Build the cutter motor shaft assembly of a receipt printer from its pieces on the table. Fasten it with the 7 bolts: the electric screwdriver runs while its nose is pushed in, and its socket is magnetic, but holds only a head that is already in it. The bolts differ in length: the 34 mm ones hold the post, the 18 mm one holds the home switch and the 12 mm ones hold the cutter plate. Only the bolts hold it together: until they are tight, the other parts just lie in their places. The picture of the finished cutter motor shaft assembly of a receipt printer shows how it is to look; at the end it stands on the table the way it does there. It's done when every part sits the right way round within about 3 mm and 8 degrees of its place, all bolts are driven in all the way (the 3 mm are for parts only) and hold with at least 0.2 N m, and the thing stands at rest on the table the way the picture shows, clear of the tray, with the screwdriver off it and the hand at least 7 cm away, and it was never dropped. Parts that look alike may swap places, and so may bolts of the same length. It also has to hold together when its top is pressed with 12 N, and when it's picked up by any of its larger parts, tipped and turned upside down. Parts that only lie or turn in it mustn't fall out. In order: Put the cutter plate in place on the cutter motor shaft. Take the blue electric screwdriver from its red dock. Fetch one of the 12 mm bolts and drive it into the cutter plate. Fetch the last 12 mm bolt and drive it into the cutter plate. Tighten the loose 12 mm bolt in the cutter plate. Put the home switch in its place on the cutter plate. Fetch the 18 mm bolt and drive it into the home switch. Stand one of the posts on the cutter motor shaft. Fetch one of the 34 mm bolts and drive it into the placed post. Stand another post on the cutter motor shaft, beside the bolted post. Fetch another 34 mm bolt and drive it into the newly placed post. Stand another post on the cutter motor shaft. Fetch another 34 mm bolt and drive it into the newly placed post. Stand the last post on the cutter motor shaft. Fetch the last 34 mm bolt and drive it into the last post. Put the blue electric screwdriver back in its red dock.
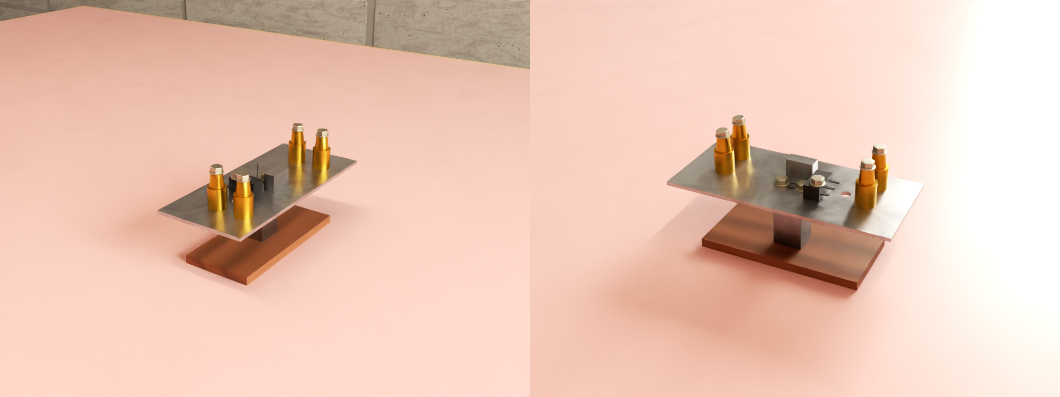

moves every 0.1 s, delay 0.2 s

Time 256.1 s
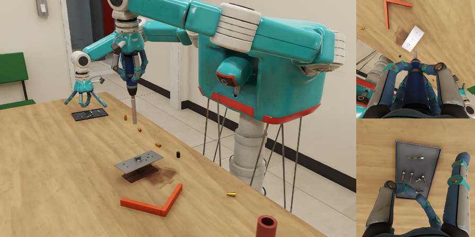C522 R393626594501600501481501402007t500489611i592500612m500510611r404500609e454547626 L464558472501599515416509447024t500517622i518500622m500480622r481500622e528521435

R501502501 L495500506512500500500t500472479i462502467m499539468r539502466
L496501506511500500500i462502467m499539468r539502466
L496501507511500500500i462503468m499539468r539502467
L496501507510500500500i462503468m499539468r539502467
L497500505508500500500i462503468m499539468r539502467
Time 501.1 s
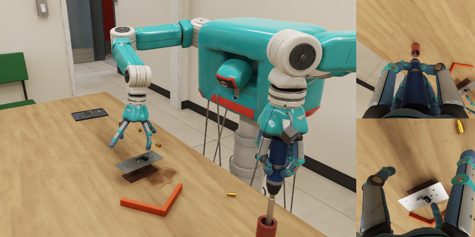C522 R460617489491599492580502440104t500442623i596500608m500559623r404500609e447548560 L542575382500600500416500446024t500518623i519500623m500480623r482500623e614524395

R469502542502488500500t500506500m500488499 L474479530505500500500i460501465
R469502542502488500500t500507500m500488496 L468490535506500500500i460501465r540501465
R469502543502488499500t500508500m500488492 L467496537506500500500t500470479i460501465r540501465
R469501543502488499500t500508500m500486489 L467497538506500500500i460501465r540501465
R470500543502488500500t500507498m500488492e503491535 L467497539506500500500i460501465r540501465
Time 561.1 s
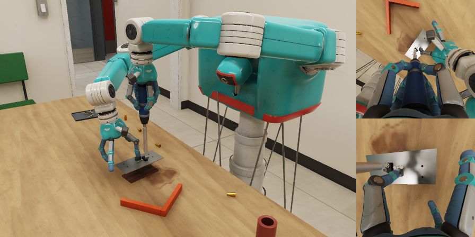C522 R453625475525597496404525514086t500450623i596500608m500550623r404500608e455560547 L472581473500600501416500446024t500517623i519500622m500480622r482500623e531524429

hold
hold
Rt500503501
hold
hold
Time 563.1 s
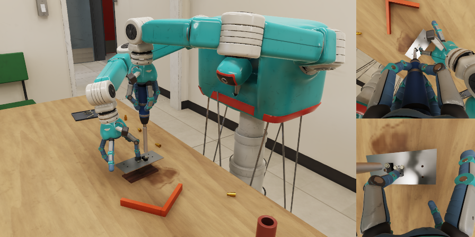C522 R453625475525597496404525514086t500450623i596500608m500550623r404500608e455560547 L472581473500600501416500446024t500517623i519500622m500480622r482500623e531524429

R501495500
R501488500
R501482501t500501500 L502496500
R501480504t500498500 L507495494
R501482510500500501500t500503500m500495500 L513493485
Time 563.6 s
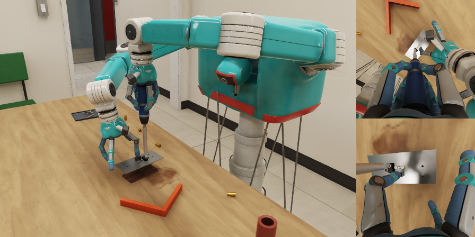C522 R453623475524597497404524514084t500453623i596500608m500550623r404500608e455559547 L472581473500600501416501446024t500517623i519500622m500480622r482500623e531524429

R499487525500500502500t500510495m500488495 L521490474
R497492540500500502500m500488494 L528487466
R495498548501501502500t500511492m500487491e482495547 L532485463
R494500550501501503500t500512491m500487491 L534484460
R494503551501501503500t500511493m500488494 L534484460499500499500
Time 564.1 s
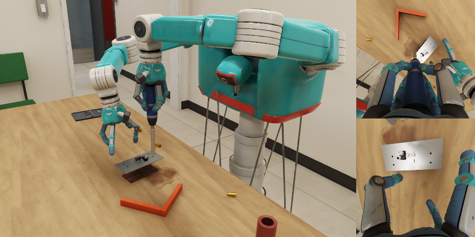C522 R453615485521598497403521514066t500460620i596500608m500540620r404500608e449555559 L480577462499600501416500446024t500517623i519500622m500480622r482500623e539522419

R494504552501501503500m500489497 L535484461
R495504550501500503500m500494499 L534485463
R496503550501500502500t500502500m500494500 L533486462
R495502550501501502500t500503500m500496500 L532486462
R495502551500501503500t500505500 L530487464
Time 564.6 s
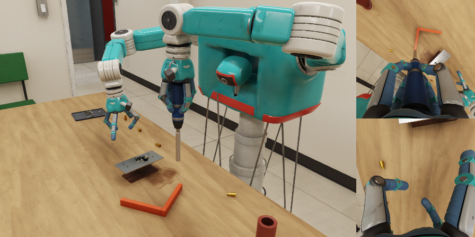C522 R449618513515599498402515516037t500474611i596500608m500524611r404500608e443553586 L498570440500600501416500446024t500517623i519500622m500480622r482500623e561518403

R495503552500501503500t500504499i500500501m500498499e508487546 L527488468
R494504551501501503500t500508497i498500502m500492495r503500503 L523489474e529495494
R493504550501500503500t500511494i496500504m500485491r505500504 L516492482
R493504550501500503500t500510494i495500504m500485490r505500504 L509494490
R493505551501501503500t500497502i501500499m500505503r498500498 L505497496
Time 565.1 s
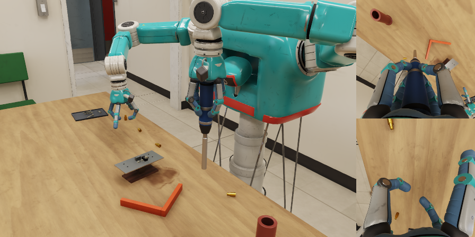C522 R446620541510600498402510518026t500479611i596500608m500519610r404500608e447547611 L514564421500600501416500446023t500517623i519500622m500481622r482500623e581517396

R493503550501501503500 L502497499
R493504550501501503500t500493505
R495505547500501503500
R496505540
R497505531500500502500m500501501
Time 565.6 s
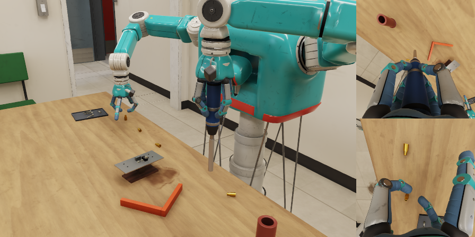C522 R442623568504600499402504519023t500481610i595500609m500517610r404500609e458539632 L516564419500600501416501446023t500517623i519500622m500481622r482500623e585516395

R498507519
R499507509
R500503504
hold
hold
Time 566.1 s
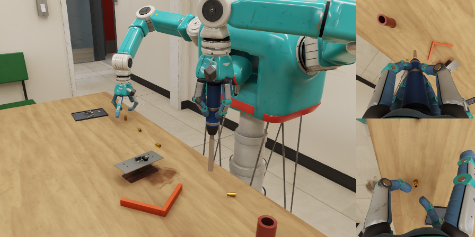C522 R440627582501600499402501519026t500480611i596500609m500520611r404500608e464535639 L516564419500600501416501446023t500517623i519500622m500481622r482500623e584516395

hold
hold
hold
hold
Lt500470477
hold
hold
hold
hold
hold
hold
hold
Lr541500463
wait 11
R500503500
R500510499501500500500
R500516499
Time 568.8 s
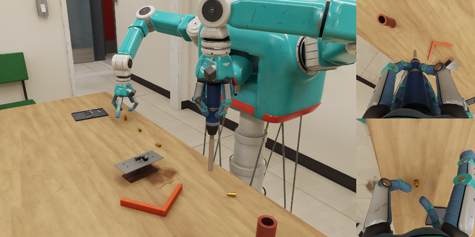C522 R440628583501600499402501519026t500480611i596500609m500520611r404500608e464535639 L516564419500600501416501446023t500517622i519500622m500481622r482500623e584516395

R500518500
R501515500
R501508500
R500503500
hold
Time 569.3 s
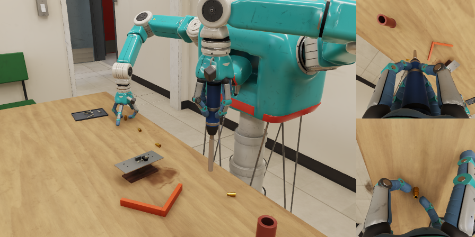C522 R440636582501600500402501520026t500480611i596500609m500520611r404500608e462541637 L516564419500600501416501446023t500517622i519500622m500481622r482500623e584516395

hold
R500499501
R500499500
R501499500
R501499500
hold
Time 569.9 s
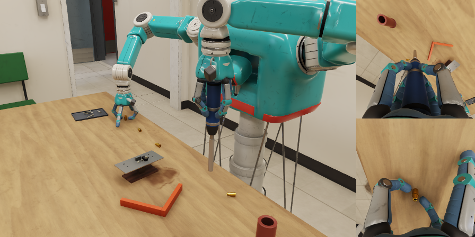C522 R440637582501600500402501519026t500480611i596500609m500520611r404500608e461542637 L516564419500600501416501446023t500517622i519500622m500481622r482500623e584516395

hold
Rt500504500m500496500 Lm499540466
Rt500505500m500495500 Lm499540466
Rt500505500m500495500 Lm499540466
Rt500500499m500499499 Lm499540466
Rt500502498i498500502m500495497r503500502 Lm499540466
Rt500503498i495500504m500495497r505500504 Lm499540466
Rr505500504 Lm499540466
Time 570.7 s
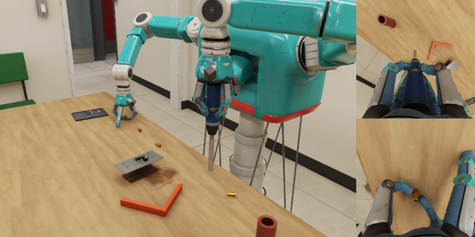C522 R440638582501600500402501519017t500484611i596500609m500515611r404500608e461542637 L516564419500600501416501446023t500517622i519500622m500481622r482500623e584516395

Ri495500504r505500504 Lm499540466
Ri495500504r505500504 Lm499540466
Rt500501500i495500504m500498500r505500504 Lm499540466
Ri494500504r505500504 Lm499540466
Rr506500504 Lm499540466
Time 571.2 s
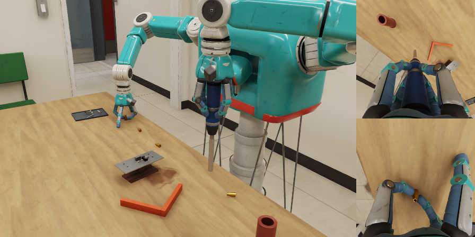C522 R440638582501600500402501519011t500487609i589500614m500511609r411500614e461542637 L516564419500600501416501446023t500517622i519500622m500481622r482500623e584516395

Rt500502499m500498499 Lm499540466
R500499501i496500503m500497499 Lm499540466
Ri495500503r504500502 Lm499540466
Ri496500503 Lt500470478m499540466
Ri498500501r504500502 Lm499540466
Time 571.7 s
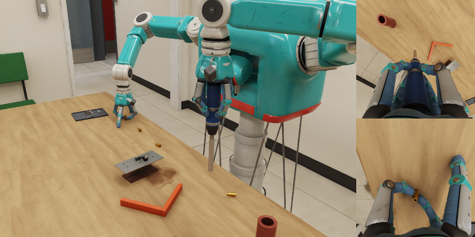C522 R440637582501600500402501519009t500488610i587500616m500511610r415500617e461542637 L516564419500600501416501446023t500517622i519500622m500481622r482500623e584516395

Ri497500501m500497498 Lm499540466
Ri498500501 Lm499540466
Ri496500502 Lm499540466
Ri495500503 Lm499540466
Lm499540466
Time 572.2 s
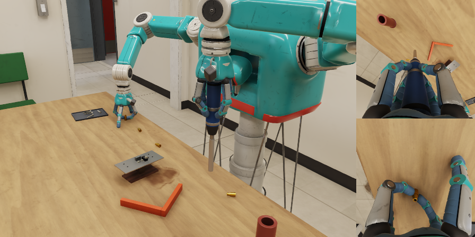C522 R440637582501600500402501519009t500488610i586500616m500510610r416500617e461542637 L516564419500600501416501446023t500517623i519500622m500481622r482500623e584516395

Lm499540466
Lm499540466
Lm499540466
Lm499540466
R501497500 L500499501m499540466
R501490498 L500506500m499540466
R503483492 L501516500m499540466
R508480478 L500528501m499540466
R513481464 L499537501m499540466
R516485456e483510477 L499543501m499540466
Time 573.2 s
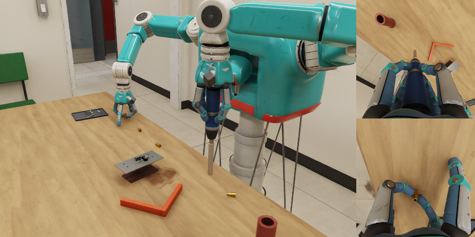C522 R440634581501600500402501519009t500488610i582500619m500510609r418500619e461541637 L516568419500600501416501446023t500517623i519500622m500481622r482500623e584518395

R516488454t500502500 L500542500500499501500i460501466m499540466
R517490453500499500500 L501537500i460501466m499540466
R519490452 L502531500i460501466m499540466
R518491452t500503499 L501522501i460501466m499540466
R518491452e484513456 L500514501i460501466m499540466
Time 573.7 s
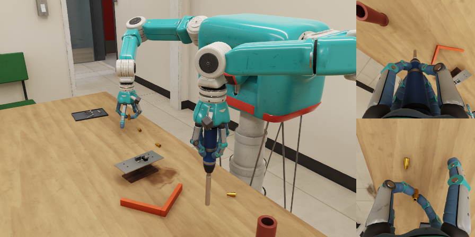C522 R448627557501600500402501519009t500488610i581500619m500510609r419500619e453547624 L515591418500600501416500445023t500517623i519500622m500481622r482500623e583527393

R519491452m500496498 L500507500i460501466m499540466r541501463e498502500
R519491452500499500500 L501503500i460501466m499540466r541501463
R518490451 L501500501i460501466m499540466r541501463
R518490451 L501501502i460501466m499540466r541501463
R518491451t500503498 Li460501466m499540466r541501463
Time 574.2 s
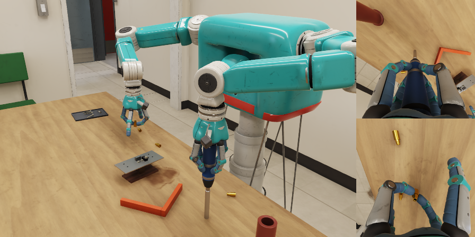C522 R458623531501600501402501518009t500488611i581500619m500511610r419500619e445554600 L515599418499600501416500445023t500517623i519500622m500481622r482500623e582531393

R518493452499499500500 Li460501466m499540466r541501463
R518493453 Li460501466m499540466r541501463
R518492452 Li460501466m499540466r541501463
R519491452e511497450 Li460501466m499540466r541501463
R518492455 Li460501466m499540466r541501463e500500500
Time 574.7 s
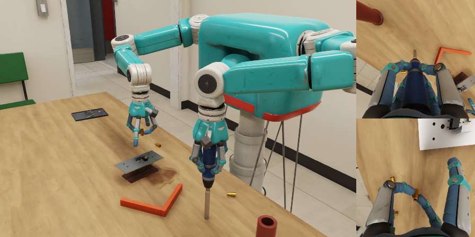C522 R467619504501600500401501517009t500489611i581500619m500510610r419500619e446558572 L515599419500600500416500445023t500517623i519500622m500481622r482500623e582531393

R514494462500499500500 Li460501466m499540466r541501463
R510497470 Li460501466m499540466r541501463
R507503482 Li460501466m499540466r541501463
R504503491 Li460501466m499540466r541501463
R502502497 Li460501466m499540466r541501463
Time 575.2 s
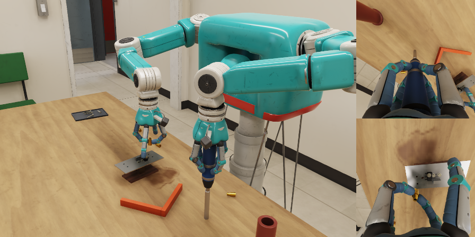C522 R475617481501600501401501516008t500489611i581500619m500510610r419500619e453556549 L515599419499600500416500445023t500517623i519500622m500481622r482500623e582531393

Li460501466m499540466r541501463
Li460501466m499540466r541501463
Rm500496498 Li460501466m499540466r541501463
Li460501466m499540466r541501463
Li460501466m499540466r541501463
Li460501466m499540466r541501463
